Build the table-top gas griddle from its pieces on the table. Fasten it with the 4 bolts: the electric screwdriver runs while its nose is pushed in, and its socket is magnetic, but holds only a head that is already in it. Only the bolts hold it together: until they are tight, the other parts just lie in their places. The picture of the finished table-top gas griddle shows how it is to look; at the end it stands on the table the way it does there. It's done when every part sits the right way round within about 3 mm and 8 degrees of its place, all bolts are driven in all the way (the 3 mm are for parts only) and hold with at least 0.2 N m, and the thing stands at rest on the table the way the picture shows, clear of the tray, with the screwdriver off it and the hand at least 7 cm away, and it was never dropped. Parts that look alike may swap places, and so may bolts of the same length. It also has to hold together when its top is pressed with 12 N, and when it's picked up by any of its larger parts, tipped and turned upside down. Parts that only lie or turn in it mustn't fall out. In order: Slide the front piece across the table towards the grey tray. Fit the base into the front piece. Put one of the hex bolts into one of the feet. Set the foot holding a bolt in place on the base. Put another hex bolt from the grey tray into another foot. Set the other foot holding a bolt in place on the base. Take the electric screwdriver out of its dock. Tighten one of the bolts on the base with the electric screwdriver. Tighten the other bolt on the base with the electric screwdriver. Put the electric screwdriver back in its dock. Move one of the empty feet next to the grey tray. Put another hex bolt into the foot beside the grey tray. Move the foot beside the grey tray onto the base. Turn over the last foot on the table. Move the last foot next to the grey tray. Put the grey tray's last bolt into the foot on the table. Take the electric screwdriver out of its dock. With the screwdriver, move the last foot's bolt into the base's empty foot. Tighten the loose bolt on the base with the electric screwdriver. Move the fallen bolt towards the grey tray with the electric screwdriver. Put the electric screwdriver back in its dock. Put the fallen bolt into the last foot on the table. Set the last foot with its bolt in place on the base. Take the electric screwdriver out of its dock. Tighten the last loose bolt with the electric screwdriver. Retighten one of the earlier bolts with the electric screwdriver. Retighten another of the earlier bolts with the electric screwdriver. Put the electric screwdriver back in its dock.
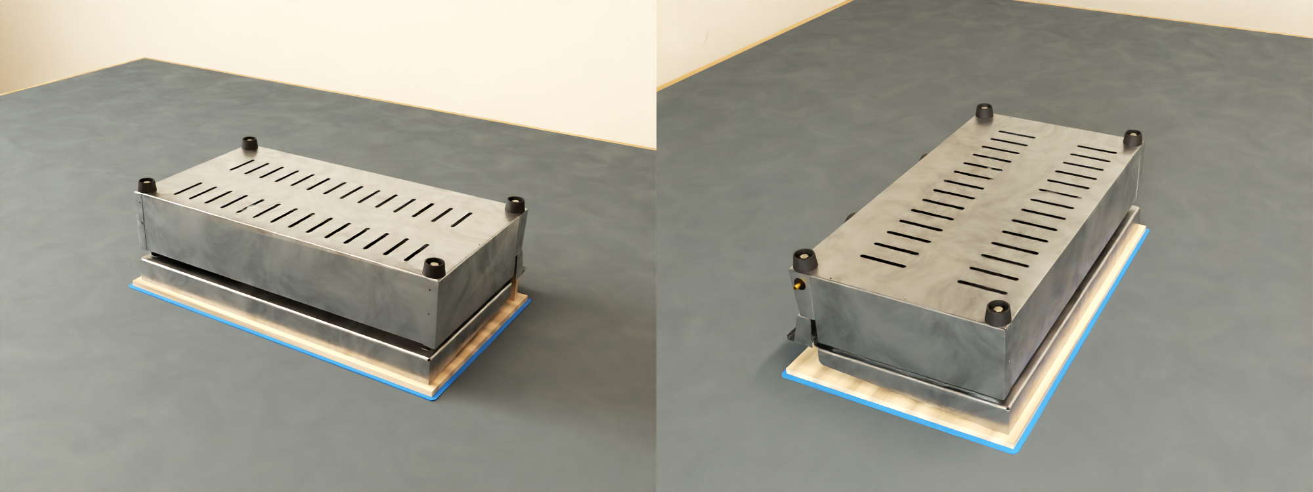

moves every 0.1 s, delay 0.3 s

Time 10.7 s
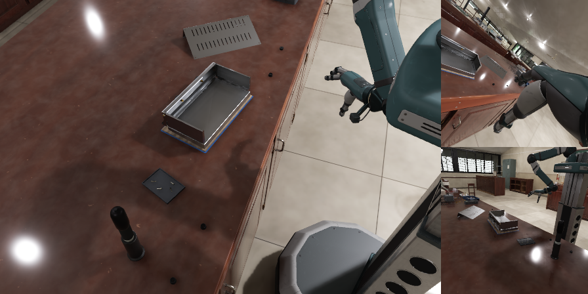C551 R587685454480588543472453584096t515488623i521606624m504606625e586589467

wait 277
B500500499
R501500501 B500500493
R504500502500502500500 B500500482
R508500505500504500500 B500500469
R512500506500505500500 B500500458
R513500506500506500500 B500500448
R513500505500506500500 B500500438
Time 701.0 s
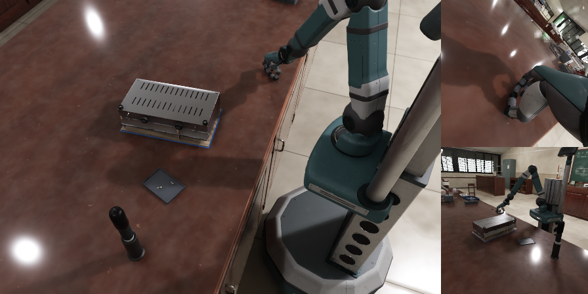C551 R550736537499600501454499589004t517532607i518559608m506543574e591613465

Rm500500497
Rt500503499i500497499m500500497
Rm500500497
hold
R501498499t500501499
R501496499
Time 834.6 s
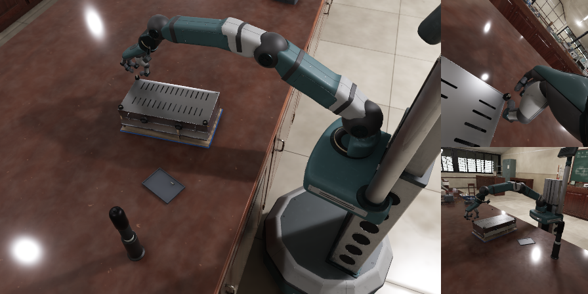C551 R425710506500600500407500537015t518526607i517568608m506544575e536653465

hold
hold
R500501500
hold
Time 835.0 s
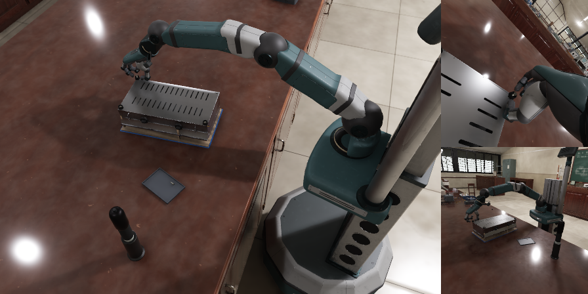C551 R425712505500600500407500537015t518526607i517568608m506544575e536653465

hold
hold
hold
hold
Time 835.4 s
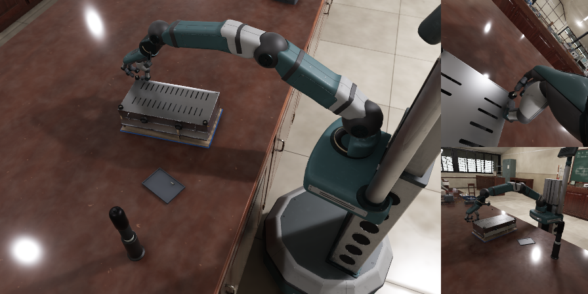C551 R425712505500600500407500537015t518526607i517568608m506544575e536653465

hold
hold
Rt500505500i501495500
hold
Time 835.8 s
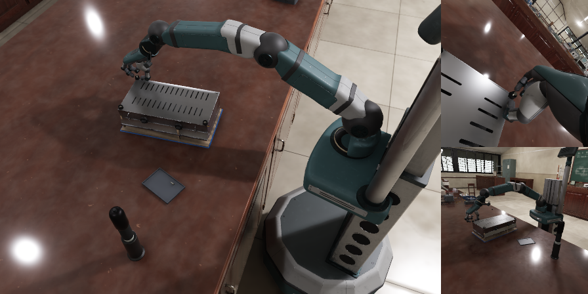C551 R425712505500600500407500537015t518526607i517568608m506544575e536653465

Ri501494500
Rt500502500i500494500
Rt500502500i500494500
Rt500502500i500494500
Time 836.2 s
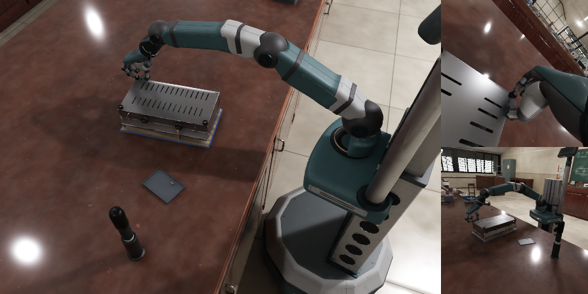C551 R425712505500600500407500537008t518530607i518562608m506544574e536654465

Rt500503500i501494500
Rt500504500i500499499
Rt500501499i500498498
Rt501502499i501496498m500499498
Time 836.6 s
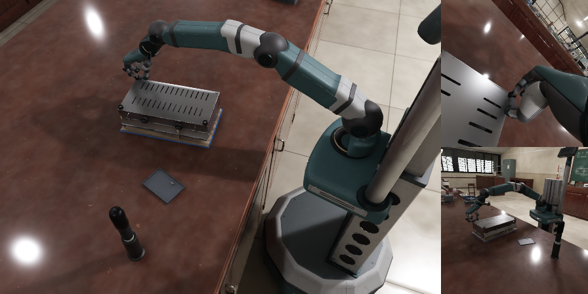C551 R425712506500600500407500537004t517532607i519557609m507544575e536654465

Rm500500497
Rt500501499m500500497
Ri500498500m500500497
Rt500501500m500500497
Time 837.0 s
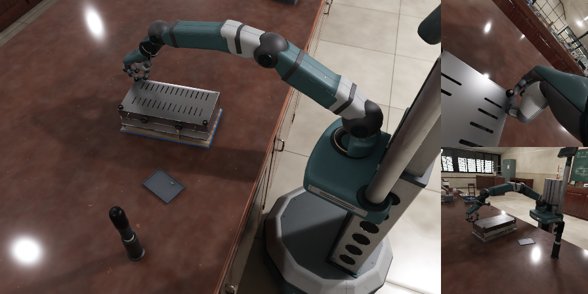C551 R425712505500600500407500537000t518534606i519554607m507544573e536654465

Rt500501500i500499500m500500497
Rt500502500i500499500
Ri500498500m500500498
hold
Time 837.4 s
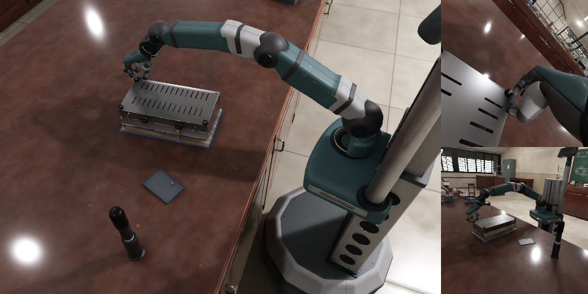C551 R425712505500600500407500537000t518535606i520552607m507544569e536654465

Rt500502500
Ri500499500
Rt500502500i500498500
Ri500498499
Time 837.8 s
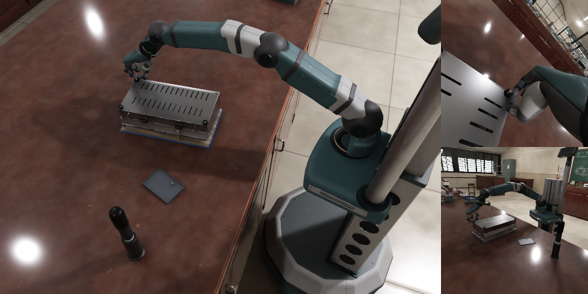C551 R425712505500600500407500537000t518537606i520550607m507544568e536654465

Rt500502499i500499499
Rt500503499
Rt500502500
hold
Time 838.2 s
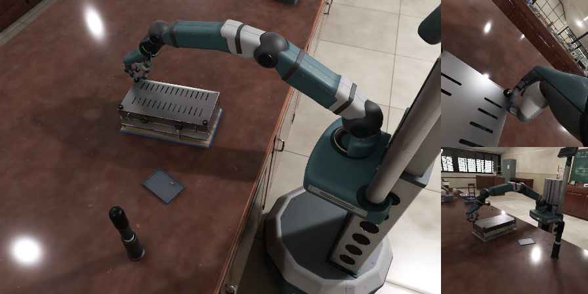C551 R425712505500600500407500537000t518538605i520549607m507544568e536653465

R500500499
R501500497m500500501
R502500495
R502500495500499500500
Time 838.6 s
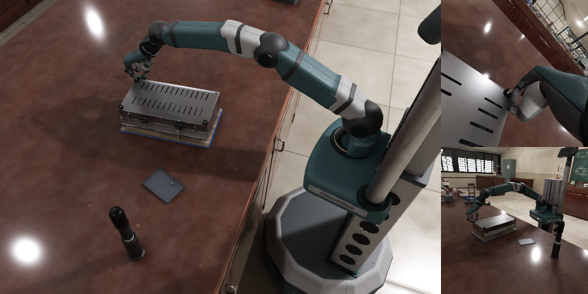C551 R425712505500600500407500537000t518539606i520550607m507544568e536653465

R501500496
Rm499499501
R499500499
R500500499
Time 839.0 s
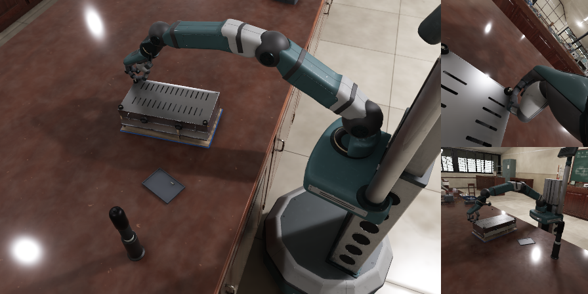C551 R426712503500600500407500536000t517539606i520550607m507544569e537651464

R500500498
R501500499
R501500500
R502500502
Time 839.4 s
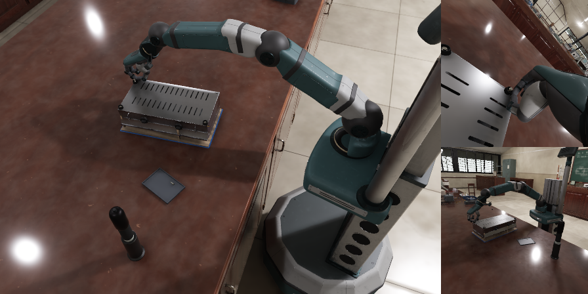C551 R426712503500600500407500536000t517539606i520550607m506543570e537651464

R501500502
R500499501
hold
R499500500
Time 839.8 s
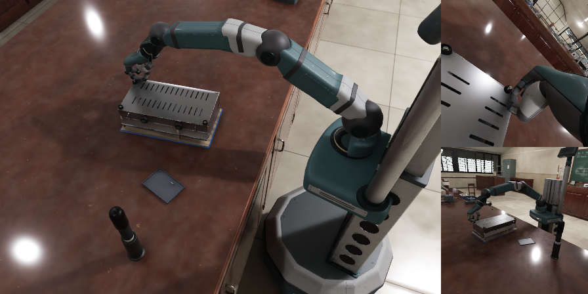C551 R426712503500600500407500536000t517539606i520550607m506543570e537651464

hold
hold
hold
hold
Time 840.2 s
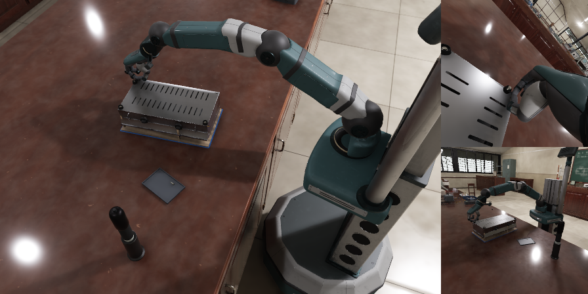C551 R426712503500600500407500536000t517539606i519550607m506543570e537651464

Rt500499500i500502500m500500501
Rt500494502i499509501m500500502
Rt500489501i498516501m500500504
Rt500489500i498515501
Rt500492500
Rm500500501
hold
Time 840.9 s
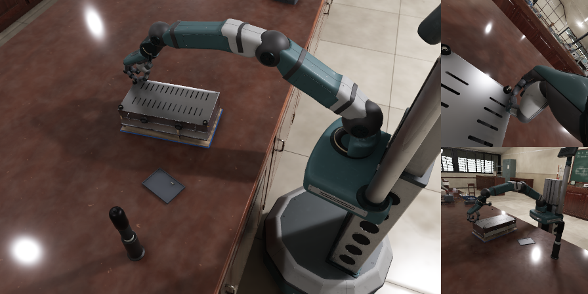C551 R426712503500600500407500536006t517532607i518562608m506543573e537651464

hold
hold
hold
R500499500
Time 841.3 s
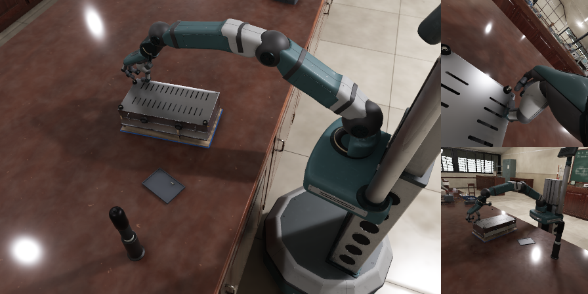C551 R426712503500600500407500536014t517526607i517568608m506543574e537651464

R500497500
R500493500
R500490500
R500487501
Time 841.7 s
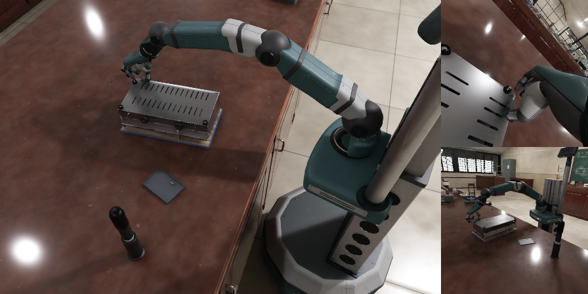C551 R426712503500600500407500536015t518526607i517568608m506543574e537651464

R500486501
R501486500
R501487500
R500491500
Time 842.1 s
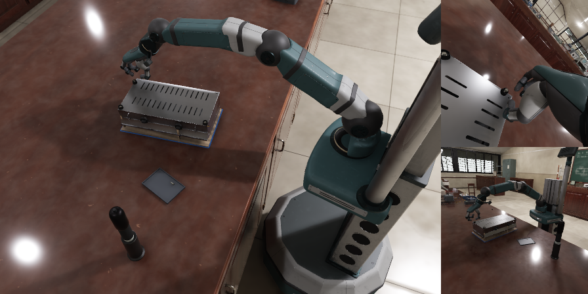C551 R426707503500600500407500536015t518526607i517568608m506543574e537651464

R500496500
hold
hold
hold
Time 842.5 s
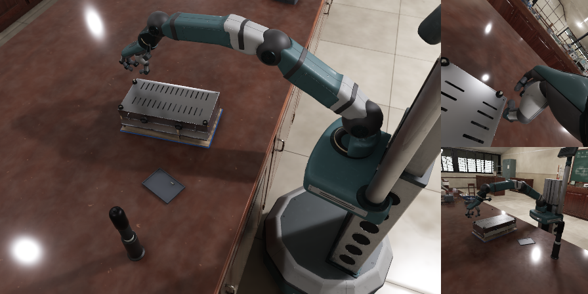C551 R426703503500600500407500536015t518526607i517568608m506543574e537650464

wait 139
R499502498
R496506493500499500500
R494509489500498500500
R495511489500498500500
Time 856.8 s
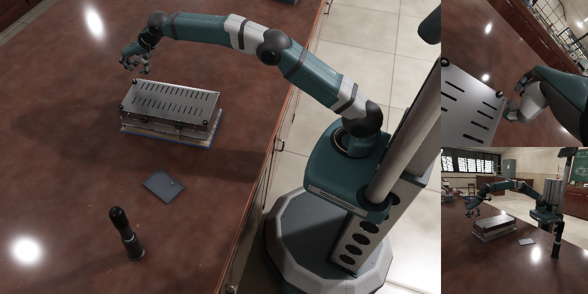C551 R426703503500600500407500536015t518526607i517568608m506543574e537650464

R497511492
R498511496500499500500
R499510499
R500509500
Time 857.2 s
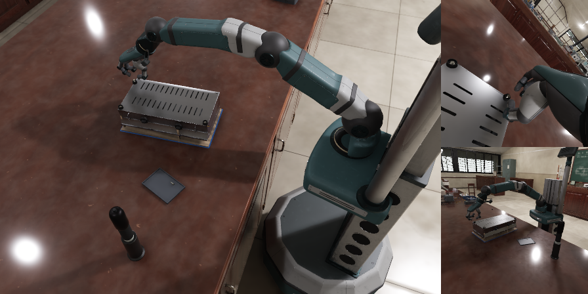C551 R424707499500600500406500534015t518526607i517568608m506543574e536651463

R501507500
hold
R500501500
hold
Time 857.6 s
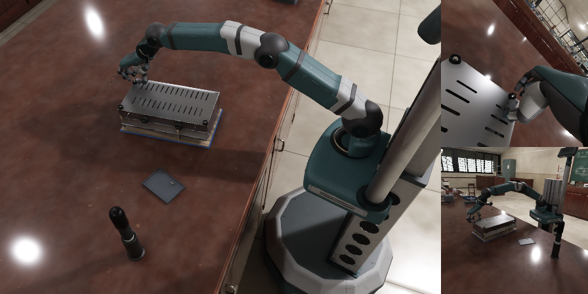C551 R424712499500600500406500534015t518526607i517568608m506543574e536652463

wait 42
Rt500505500i500495500
hold
Ri501494500
Rt500502500i501494500
Ri501494500
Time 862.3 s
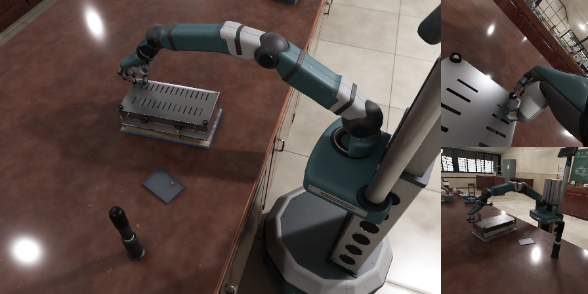C551 R424712499500600500406500534009t518530607i517564608m506543574e536652462

Rt500502499i500494499
Rt500503499i500494499
Rt500504500i500494500
Rt500502499i500498499m500500499
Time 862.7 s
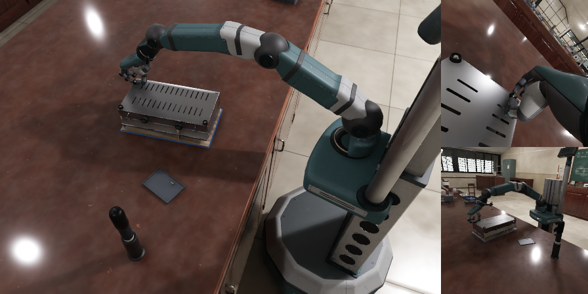C551 R424711499500600500406500534005t518531607i519559609m506543574e536652463

R500502499t500502499i500497498m500500497
Rt501503499i501497498
Rt500503500m500500497
Rm500500497
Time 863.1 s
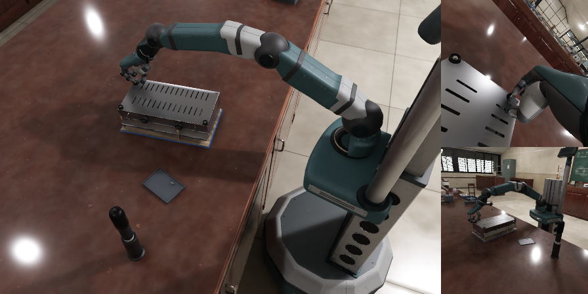C551 R424711499500600500406500534001t518533606i519555608m507544573e536652463

Rm500500497
hold
Ri500498500m500500498
hold
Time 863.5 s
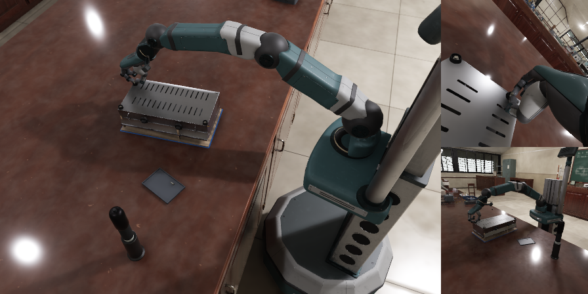C551 R424711498500600500406500534000t518536606i520553607m507544570e536652462

Rt500501500
Rt500502500
hold
Ri500499500
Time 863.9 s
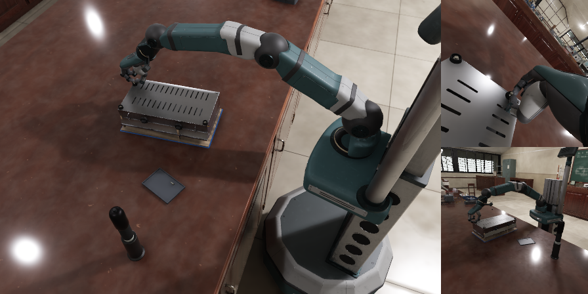C551 R424711498500600500406500534000t518536605i520552607m507544568e536652462

hold
hold
Rt500501500i500499500
hold
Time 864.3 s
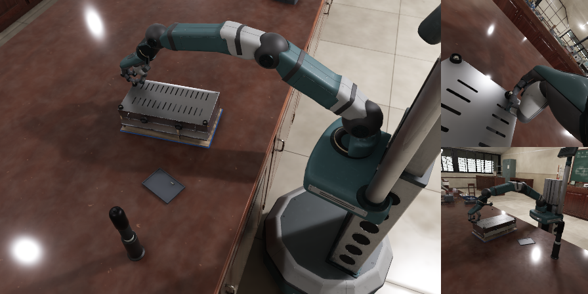C551 R424711498500600500406500534000t518537605i520551607m507544568e536652462

hold
Ri500499500
hold
hold
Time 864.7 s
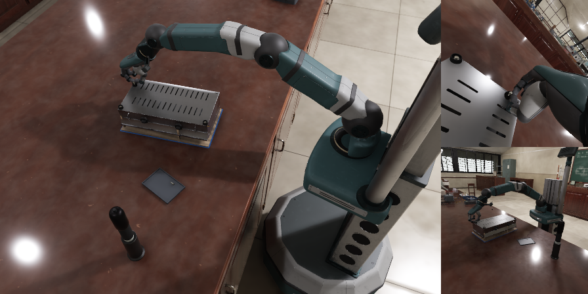C551 R424711498500600500406500534000t518538605i520551607m507544568e536652462

Ri500499500
Rt500501500
hold
hold
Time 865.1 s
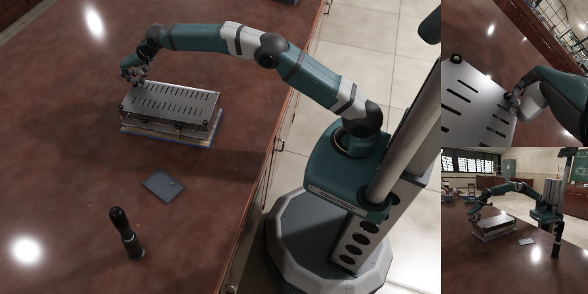C551 R424711498500600500406500534000t517538605i520551607m507544568e536652462

hold
Rt501501500
Ri500498499
Rt500502500
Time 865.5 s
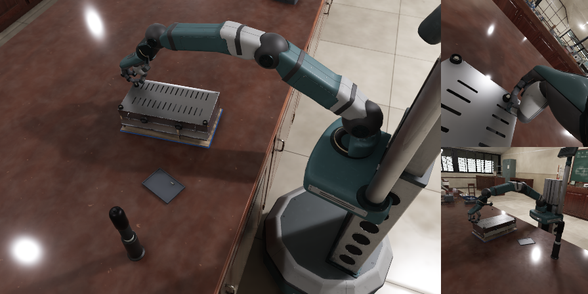C551 R424711498500600500406500534000t517538605i520551607m507544568e536652462

hold
Rt500502500i500499500
hold
hold
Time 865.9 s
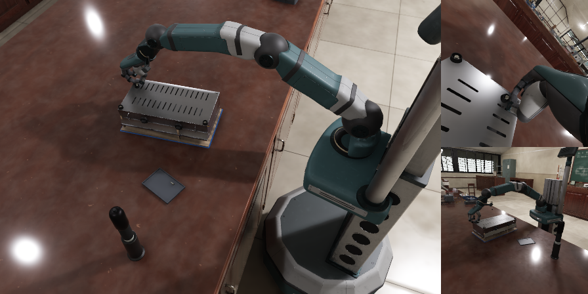C551 R424712498500600500406500534000t517539606i519550607m507544568e536652462

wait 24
R500499500t500498500i499504500m500500502
Rt500492501i499512501
R500499501t500489501i498516500
Rt500490500i499513500m499500505
R500498500i499507500
R500496500
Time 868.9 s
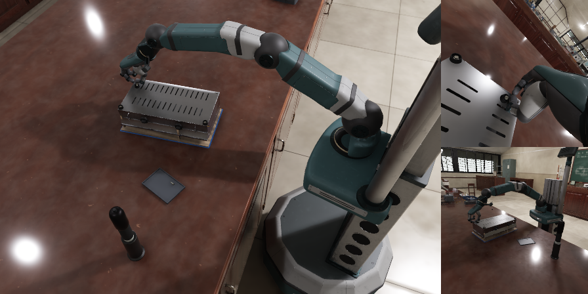C551 R424711499500600500406500534008t517530607i518563608m507544570e536652462

R500492500
R500490500
R500488500
R500489500
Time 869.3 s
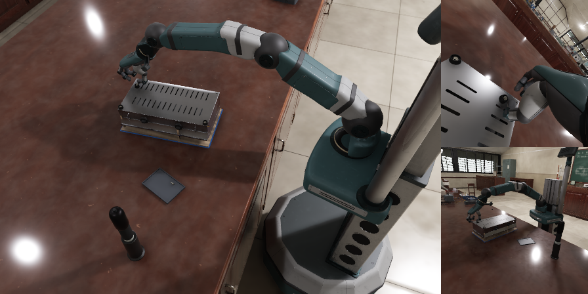C551 R424709499500600500406500534014t518527606i517567608m506544574e536652463

R500493500
hold
hold
hold
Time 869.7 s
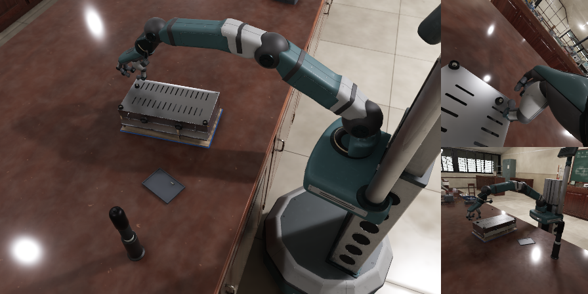C551 R424705499500600500406500534014t518527606i517567608m506544574e536652462

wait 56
R501500499
R503502495500499500500
R506505490
R507507488500499500500
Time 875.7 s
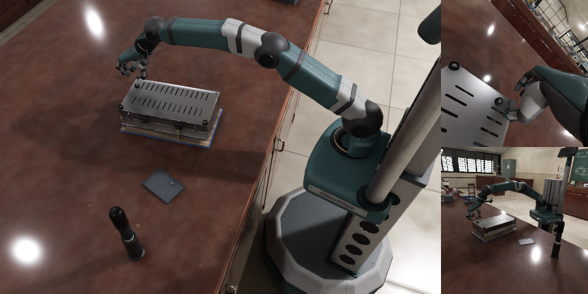C551 R424706498500600500406500534014t518527606i517567608m506544574e536651462

R506508490500499500500
R503509495
R501509498
R500508499
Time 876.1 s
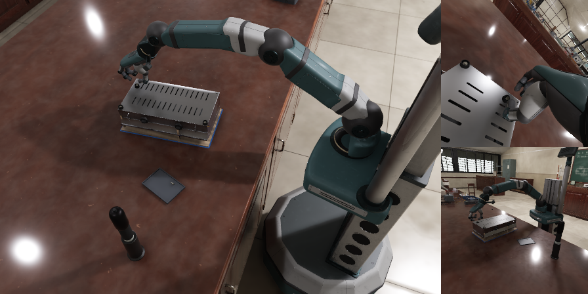C551 R426708494500600500405500532014t518527606i517567608m506544574e538646460

R500507500
R500505500
hold
R501500500
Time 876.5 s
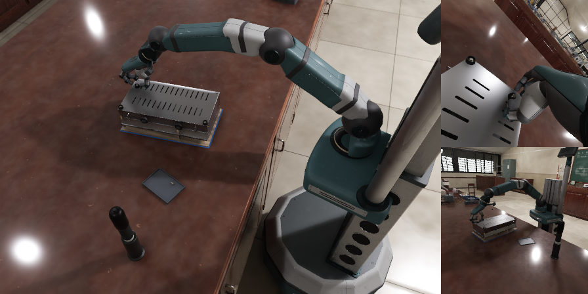C551 R427711494500600500405500532014t518527606i517567608m506544574e538647460

hold
hold
hold
hold
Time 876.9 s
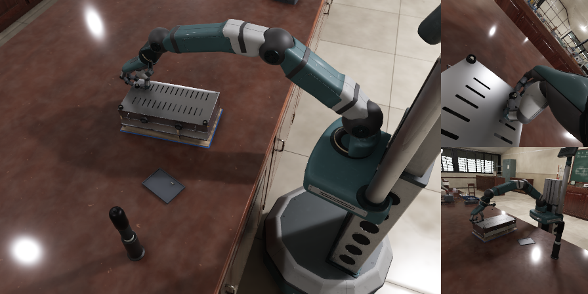C551 R427712494500600500405500532014t518527606i517568608m506544574e538647460

hold
R500501500
hold
hold
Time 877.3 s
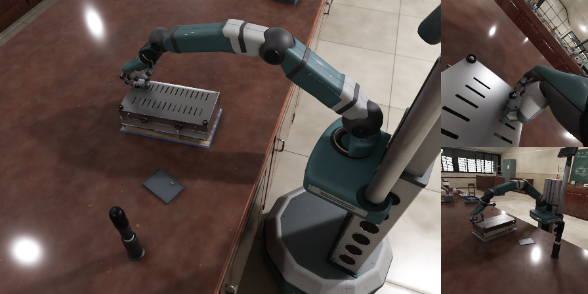C551 R427712494500600500405500532014t518527606i517568608m506544574e538647460

hold
hold
hold
hold
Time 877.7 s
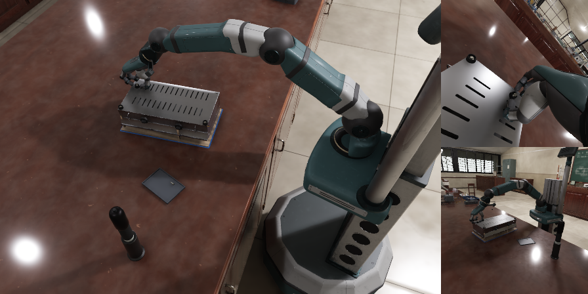C551 R427712494500600500405500532014t518527606i517568608m506544574e538647460

hold
hold
hold
hold
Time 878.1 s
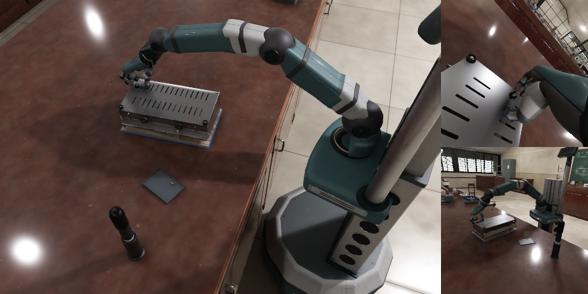C551 R427712494500600500405500532014t518527606i517568608m506544574e538647460

hold
hold
hold
hold
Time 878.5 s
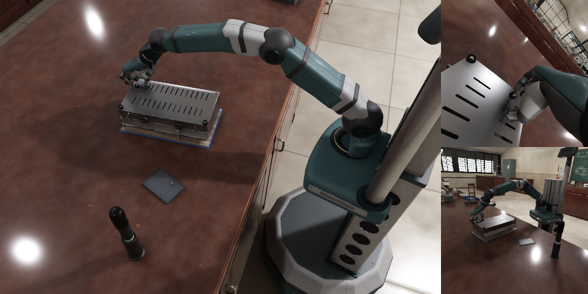C551 R427712494500600500405500532014t518527606i517568608m506544574e538647460

hold
hold
hold
hold
